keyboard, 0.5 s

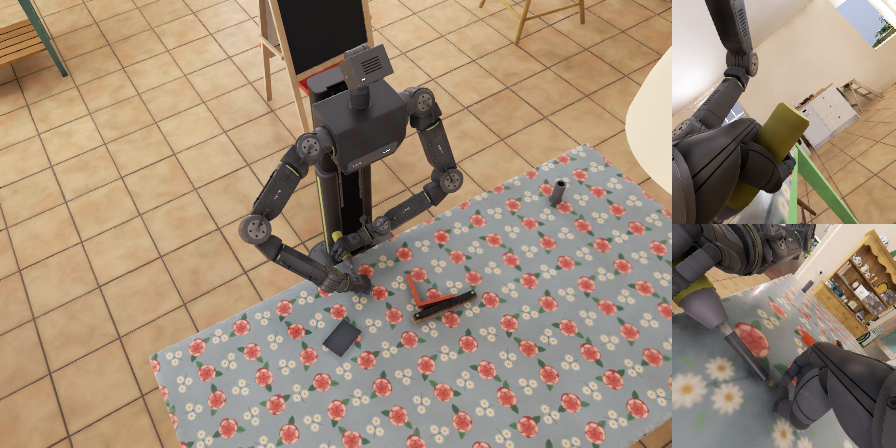R -19 1749 1027, 10 99 4, 93 -11 35, 0, tips 14 34 90, 16 42 91, 5 38 53, -9 36 47, -19 35 43. L -117 1735 1175, -62 75 -24, 65 65 38, 0, tips 15 -39 99, 17 -43 106, 5 -35 100, -10 -38 103, -22 -43 91. Base. Camera 2513, -5 80 60, 100 6 0

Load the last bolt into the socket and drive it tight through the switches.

R> f5 L> d3 s6
